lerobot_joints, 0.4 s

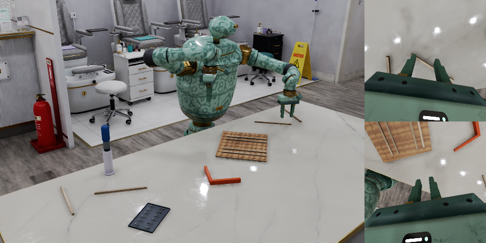R joints 148 65 -120 105 -110 118 -43, 465 -362 283, 0 -1 -100, 64 -77 0, 20. L joints 80 42 -73 105 113 -117 71, 505 201 71, 0 0 -100, -45 -89 0, 46. Torso joints 232. Base. Camera 1660 -1445 816, -73 57 -38, 61 79 0
{"right_j1.pos": 147.6, "right_j2.pos": 64.5, "right_j3.pos": -120.3, "right_j4.pos": 105.4, "right_j5.pos": -109.9, "right_j6.pos": 118.3, "right_j7.pos": -42.8, "right_grip.pos": 18, "left_j1.pos": 79.8, "left_j2.pos": 42.4, "left_j3.pos": -72.8, "left_j4.pos": 104.7, "left_j5.pos": 113.2, "left_j6.pos": -117.1, "left_j7.pos": 71.5, "left_grip.pos": 41, "t1.pos": 232.0, "forward.pos": 0.0, "left.pos": 0.0, "turn_left.pos": 0.0}

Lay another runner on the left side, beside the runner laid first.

{"right_j1.pos": 147.7, "right_j2.pos": 64.4, "right_j3.pos": -120.2, "right_j4.pos": 105.6, "right_j5.pos": -109.9, "right_j6.pos": 118.4, "right_j7.pos": -42.5, "right_grip.pos": 18, "left_j1.pos": 79.7, "left_j2.pos": 42.6, "left_j3.pos": -72.7, "left_j4.pos": 104.8, "left_j5.pos": 113.2, "left_j6.pos": -117.0, "left_j7.pos": 71.3, "left_grip.pos": 41, "t1.pos": 232.0, "forward.pos": -7.2, "left.pos": 31.3, "turn_left.pos": 0.0}
